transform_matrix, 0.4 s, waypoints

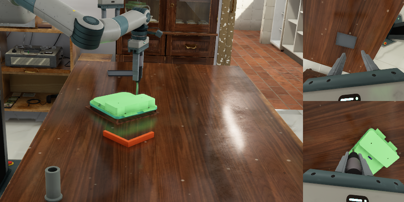R 597 -171 129, -1 1 -100, -37 -93 -1, 35. L 462 318 234, 0 -1 -100, -88 -47 1, 60. Base. Camera 544 -1973 654, 6 94 -33, 100 -5 4
right matrix: 0.930 -0.367 -0.009 0.597 -0.367 -0.930 0.014 -0.171 -0.014 -0.010 -1.000 0.129; gripper: 0.035
left matrix: 0.474 -0.880 -0.001 0.462 -0.880 -0.474 -0.010 0.318 0.008 0.006 -1.000 0.234; gripper: 0.060
base: 0.000 0.000 0.000

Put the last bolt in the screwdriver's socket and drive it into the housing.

right matrix: 0.930 -0.368 -0.011 0.597 -0.367 -0.930 0.012 -0.171 -0.015 -0.007 -1.000 0.124; gripper: 0.025
left matrix: 0.475 -0.880 -0.001 0.462 -0.880 -0.475 -0.009 0.318 0.008 0.005 -1.000 0.234
